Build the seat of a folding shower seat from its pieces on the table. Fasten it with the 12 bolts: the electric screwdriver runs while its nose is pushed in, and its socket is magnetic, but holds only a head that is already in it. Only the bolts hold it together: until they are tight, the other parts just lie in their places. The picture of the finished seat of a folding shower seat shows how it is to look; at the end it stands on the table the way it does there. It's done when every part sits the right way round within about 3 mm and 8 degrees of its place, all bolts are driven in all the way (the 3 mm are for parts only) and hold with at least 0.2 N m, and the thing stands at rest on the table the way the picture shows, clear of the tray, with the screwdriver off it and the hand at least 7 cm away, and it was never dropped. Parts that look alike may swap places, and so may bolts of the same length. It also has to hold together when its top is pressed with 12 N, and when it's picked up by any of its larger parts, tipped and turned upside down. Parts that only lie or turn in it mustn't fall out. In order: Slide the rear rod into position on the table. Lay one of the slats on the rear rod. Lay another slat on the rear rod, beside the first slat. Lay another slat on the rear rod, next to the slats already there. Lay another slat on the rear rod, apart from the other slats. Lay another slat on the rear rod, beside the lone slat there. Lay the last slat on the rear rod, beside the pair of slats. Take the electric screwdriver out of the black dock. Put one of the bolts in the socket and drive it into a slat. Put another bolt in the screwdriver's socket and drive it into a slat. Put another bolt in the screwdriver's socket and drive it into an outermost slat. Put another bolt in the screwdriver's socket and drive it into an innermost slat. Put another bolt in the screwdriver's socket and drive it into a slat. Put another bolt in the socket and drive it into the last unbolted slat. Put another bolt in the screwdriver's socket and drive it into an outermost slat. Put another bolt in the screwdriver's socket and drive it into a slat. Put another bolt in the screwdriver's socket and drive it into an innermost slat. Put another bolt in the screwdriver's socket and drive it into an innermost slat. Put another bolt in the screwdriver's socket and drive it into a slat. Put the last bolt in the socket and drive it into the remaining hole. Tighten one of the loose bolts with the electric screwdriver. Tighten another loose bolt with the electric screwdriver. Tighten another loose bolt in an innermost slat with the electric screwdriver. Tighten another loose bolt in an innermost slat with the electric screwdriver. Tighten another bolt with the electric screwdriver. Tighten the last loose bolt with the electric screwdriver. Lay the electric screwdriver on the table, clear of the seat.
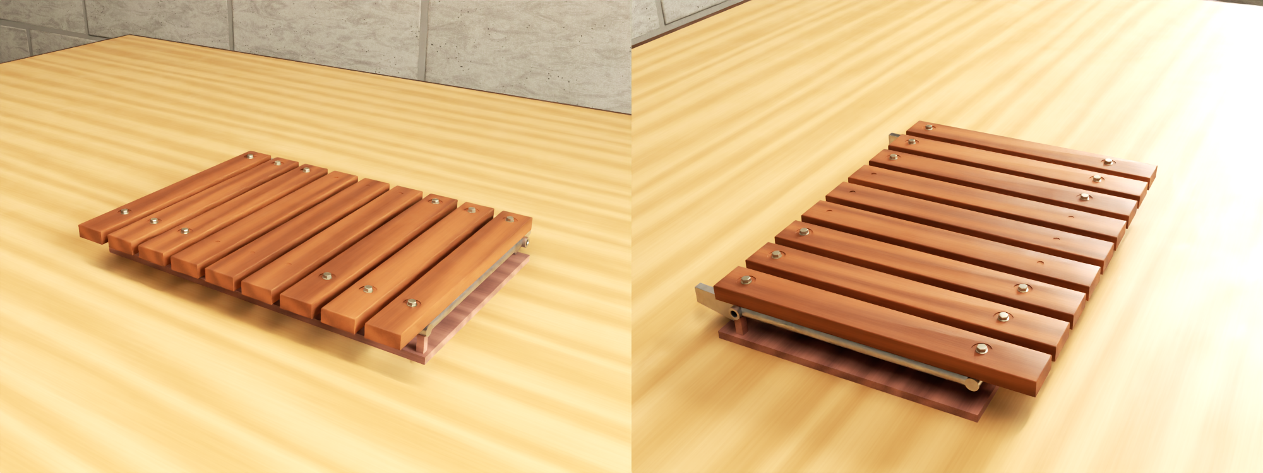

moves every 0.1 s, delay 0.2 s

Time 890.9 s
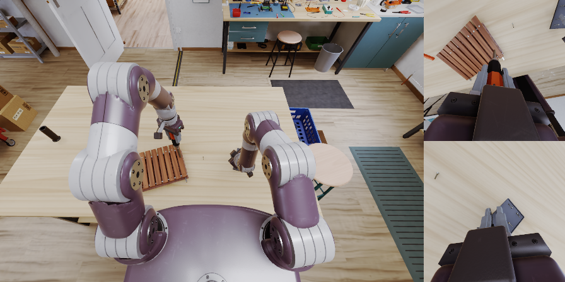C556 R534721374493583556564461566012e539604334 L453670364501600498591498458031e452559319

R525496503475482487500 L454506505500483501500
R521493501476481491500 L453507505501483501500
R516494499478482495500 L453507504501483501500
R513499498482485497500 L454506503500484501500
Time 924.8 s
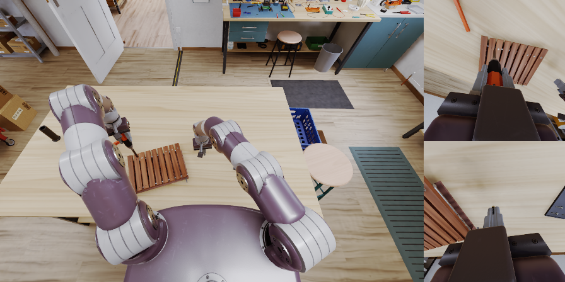C556 R488718375500600501599500513002e511612330 L400681370500600499595501531031e423576324

R499490499513496507500 L545486494
R499503499519495509500e504488491 L546486494
R500508498521495509500 L540489495e521488498
R500507497519495508500e506506487 L532491496
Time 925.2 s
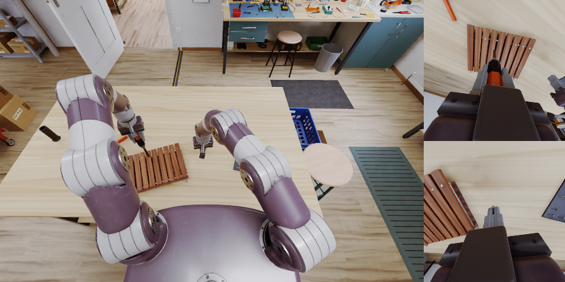C556 R487713375490597520598506519002e512600328 L419676368499600499595501531031e434568322

R500507497517495507500 L528492498e514492501
R502507494519496507500e506516485 L530492497
R502503493525495509500 L537489497
R504501486529493511500 L546489493
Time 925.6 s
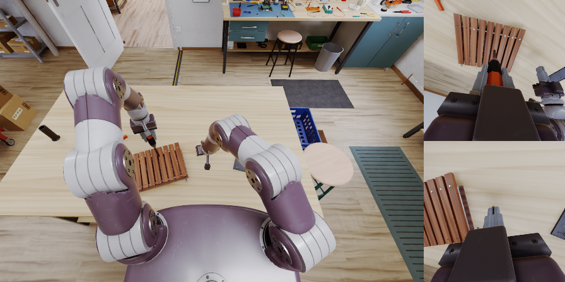C556 R487717374477586545595511528002e515604322 L432673368499600499595501531031e441564321

R506493482532494511500 L549486495
R509490476532495511500 L549487496
R511486472532495510500 L549487496
R511484471530495509500 L548488495500502499500
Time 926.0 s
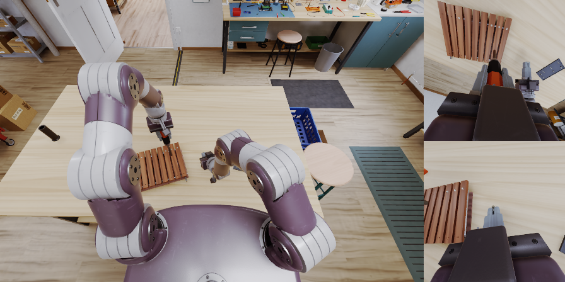C556 R489714367461554575591509541002e516615316 L452667366499600499595502531031e453559319

R509485475525497508500 L544489495500506499500
R505488483520498506500 L540490495500511499500
R500493494513498504500 L537491495500518499500
R496497502507499503500 L535493496500525499500
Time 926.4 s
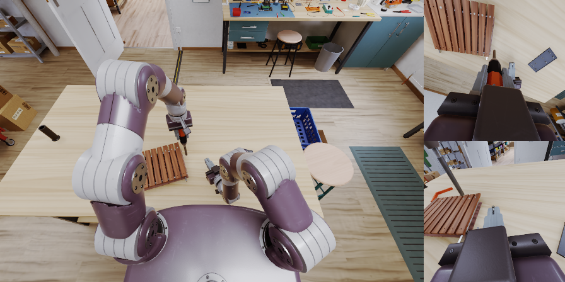C556 R493709358453521586588502547002e518626311 L469664364499600499597501525031e460557316

R495499505 L533495497500529499500
R496500505 L530496497500531500500
L526495496500528500500
L521495497500523500500
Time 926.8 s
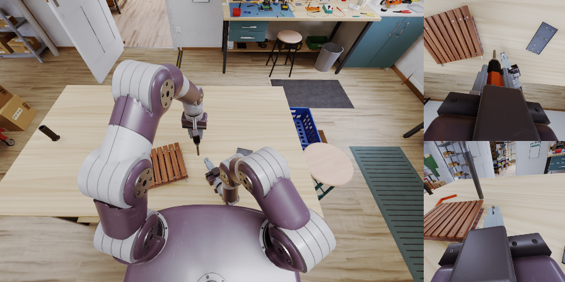C556 R491707359452511587587500549002e519632309 L486662362499600499598501480031e470557314

L515496498500516500500
L509497498500510499500
L504498498
L501498498500501500500
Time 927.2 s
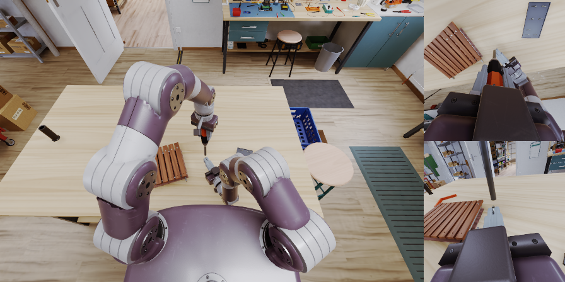C556 R491707359452512587587500549002e518632310 L493661362499600499589500455031e473557314

hold
L500498499
hold
hold
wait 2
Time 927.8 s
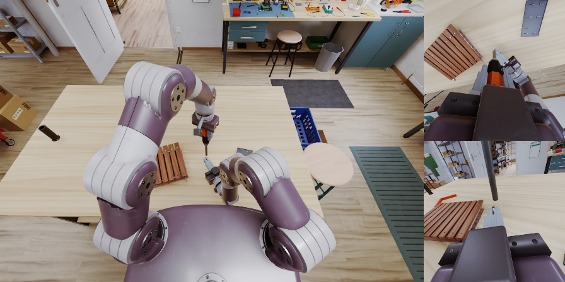C556 R491708359452512587587500549002e519632310 L493661362499600499589500454031e473557313

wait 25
L499499498
L499500497
L498501497
L498501496
L498501496
L499500497
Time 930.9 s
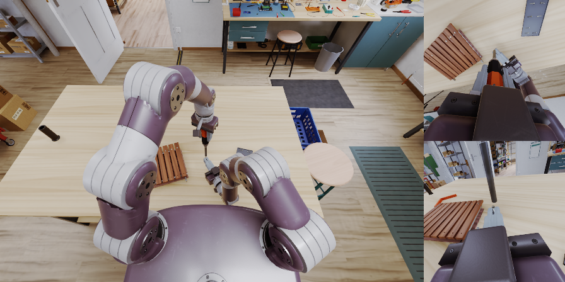C556 R491708359452512587587500549002e519632310 L492662361499600499589500454031e473557313

L499500497
L500501498
L500501499
L500501499
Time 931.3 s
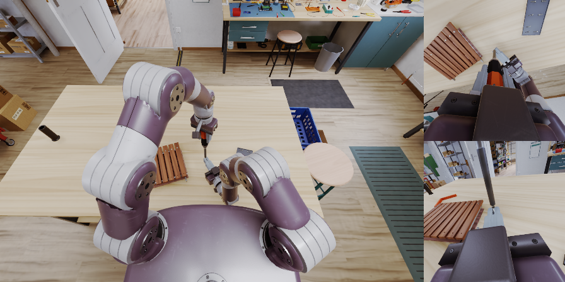C556 R491708359452512587587500549002e519632310 L492663360499600499589500454031e473557314

L500500499
L500500499
L500500500
L500500500
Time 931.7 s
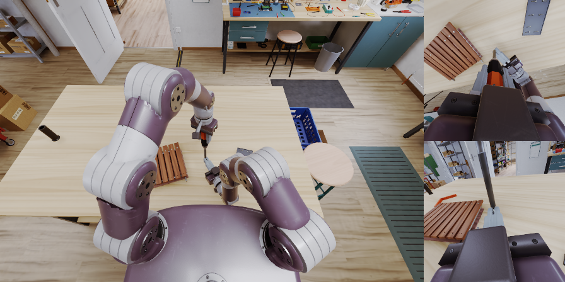C556 R491708359452512587587500549002e519632310 L492664360499600498589500454031e473558314

L500498499
hold
hold
hold
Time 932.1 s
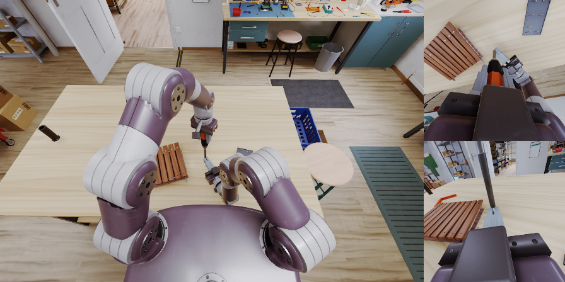C556 R491708359452512587587500549002e519632310 L492664360499600498589500454031e473558314

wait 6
L499499499
hold
L500499498
L501499499
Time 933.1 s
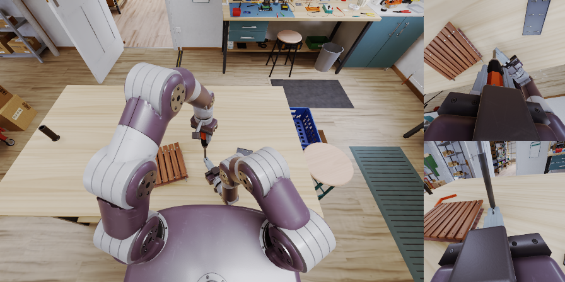C556 R491708359452512587587500549002e518632310 L491664360500600498589499454031e473558314

L502499499
hold
L501499500
hold
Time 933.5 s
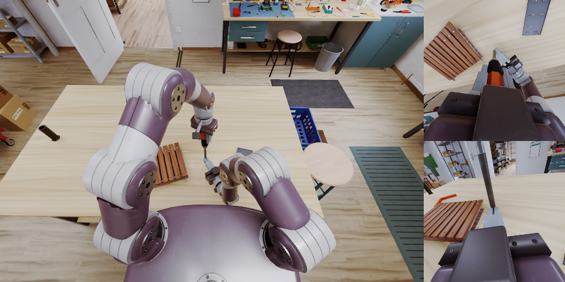C556 R491708359452512587587500549002e519632310 L492664360499600498589500454031e474558314

L500499500
L499499500
L499499500501501500500
L500499499501507500500
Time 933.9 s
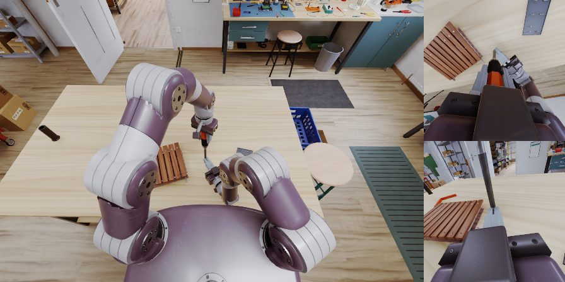C556 R491708359452512587587500549002e519632310 L492664360499600498589500454031e473558314

L501499498501516500500
L501499498501530500500
L501499498501542500500
L501499498501547500500
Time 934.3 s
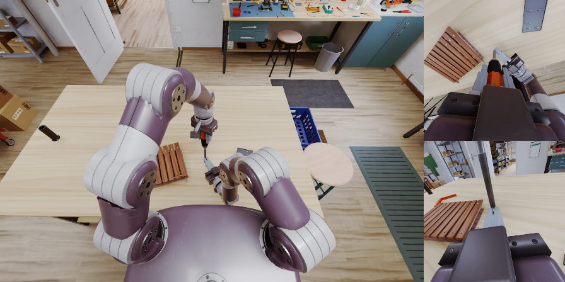C556 R491708359452512587587500549002e519632310 L492664360499600498579500438031e473558314

L500499498500547500500
L500499499500547500500
L500499499500537500500
L500499499501500500500
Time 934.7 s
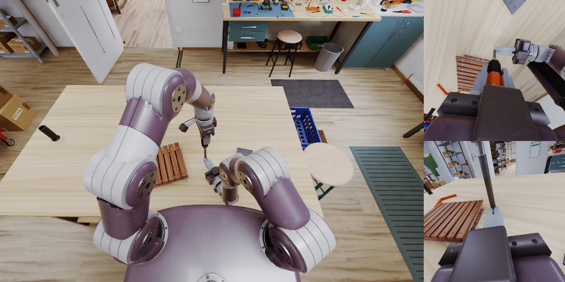C556 R491708359452512587587500549001e518632310 L492664360499600498519499402031e473558314

L500499499501464500500
L500499499501450500500
L500499499500447500500
L500499500500447500500
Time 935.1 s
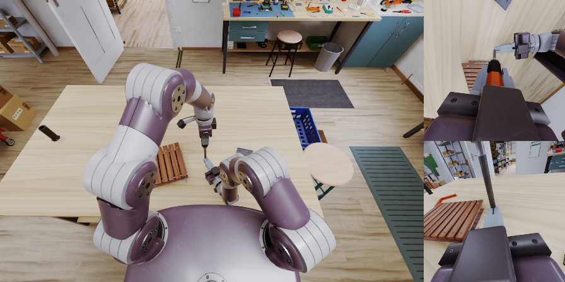C556 R491708359452512587587500549001e519632310 L492664360499600499533499406031e474558314

L500500500500453500500
L500500499501473500500
L500499498501492499500
hold
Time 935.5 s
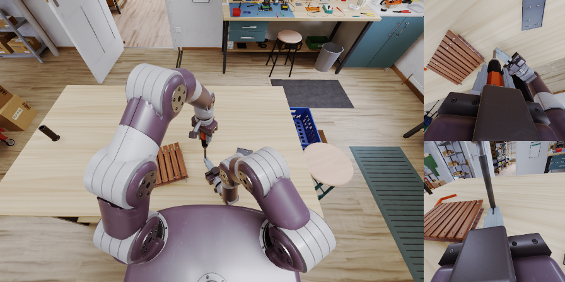C556 R491708359452512587587500549001e519632310 L492664360499600498585500448031e474558314

L500499499500500500500
hold
hold
hold
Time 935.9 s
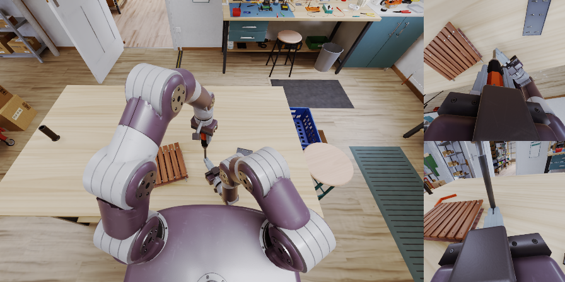C556 R491708359452512587587500549001e519632310 L492664360499600499589500454031e473558314

hold
hold
L501498499
L501496499
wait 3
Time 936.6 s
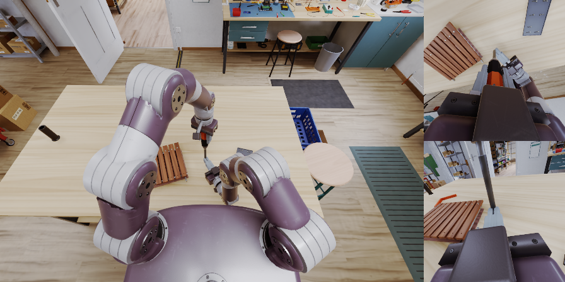C556 R491707359452512587587500549001e518632310 L492664360499600499589501454031e473558314

hold
hold
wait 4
R500500499500500500519
hold
